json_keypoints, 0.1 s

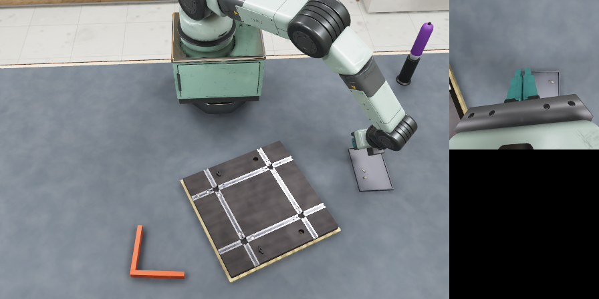R 262 391 52, -50 -7 -86, -15 99 0, 6. Camera 1001 -31 1071, -58 3 -81, 5 100 0
{"arm": {"points": [322.4, 399.5, 155.7, 264.4, 377.9, 52.1, 260.5, 403.2, 52.1]}}

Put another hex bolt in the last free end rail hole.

{"arm": {"points": [330.0, 388.1, 155.9, 268.8, 355.8, 57.0, 261.1, 381.2, 57.1]}}
